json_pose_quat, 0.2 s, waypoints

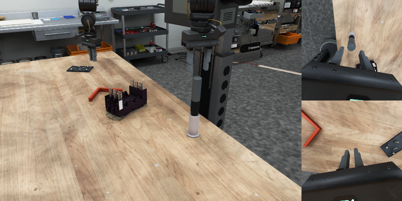R 510 -339 132, 0 0 -100, 23 -97 0, 15. L 489 393 268, 0 0 -100, 92 -39 0, 47. Base. Camera 1113 913 540, -56 -70 -44, -78 63 -1
{"right": {"position": [0.510, -0.339, 0.132], "rotation": [0.002, -0.993, -0.115, 0.001], "gripper": 0.015}, "left": {"position": [0.489, 0.393, 0.268], "rotation": [0.001, -0.834, -0.552, 0.002], "gripper": 0.047}, "base": [0.000, 0.000, 0.000]}

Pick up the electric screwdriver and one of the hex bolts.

{"right": {"position": [0.509, -0.389, 0.121], "rotation": [-0.002, -0.971, -0.240, -0.001], "gripper": 0.012}, "left": {"gripper": 0.050}, "base": [0.000, 0.000, 0.001]}
